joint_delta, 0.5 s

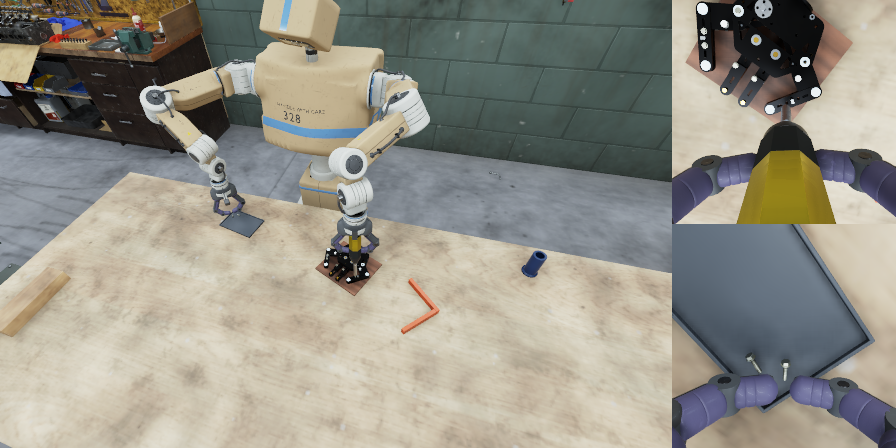R joints 96 39 -125 116 -59 -11 -147, 317 -283 20, 0 0 -100, 64 -77 0, 7, tips 0 -12 130, 0 11 131. L joints 111 17 -124 66 -72 30 62, 492 260 169, -2 -1 -100, -26 97 -1, 28, tips 0 24 130, 0 -21 130. Torso joints 476. Base. Camera 1049 408 916, -64 -23 -73, -29 96 -5

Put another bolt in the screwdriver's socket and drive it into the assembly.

R500500500500500500500501t500501501i500500500 L493504503507505490506485t500483492i500523486 B500500500
